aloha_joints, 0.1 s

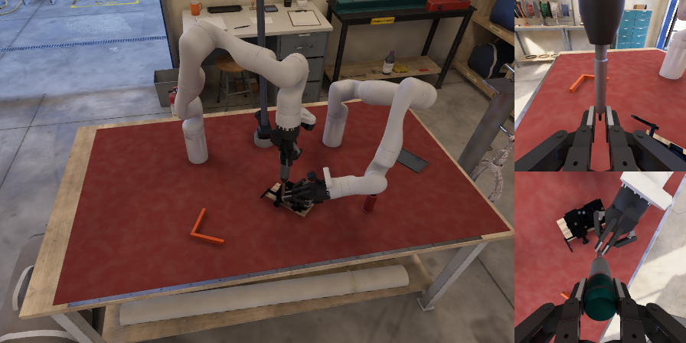R joints 21 31 -28 63 14 88 64, 481 -24 336, 1 1 -100, 94 34 2, 33. L joints -12 62 -26 98 -64 59 150, 486 -4 144, -17 -95 -26, -98 18 0, 12. Camera 1264 -256 1093, -69 12 -71, 17 98 0
[-0.207, 1.078, -0.461, 1.718, -1.125, 1.037, 2.614, 0.14, 0.372, 0.545, -0.485, 1.093, 0.243, 1.542, 1.120, 0.39]

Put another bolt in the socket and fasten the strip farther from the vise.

[-0.216, 1.079, -0.457, 1.718, -1.118, 1.043, 2.613, 0.21, 0.370, 0.544, -0.487, 1.086, 0.242, 1.548, 1.122, 0.00]
